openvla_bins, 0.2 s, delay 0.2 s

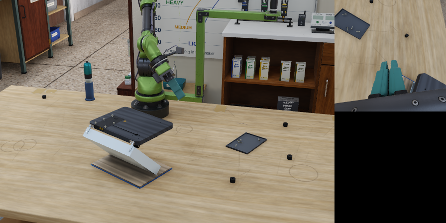R 47 -58 1658, 54 84 -4, -10 1 -100, 6. Camera 840, -1 -92 -40

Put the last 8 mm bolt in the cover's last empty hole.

93 135 117 133 156 106 0
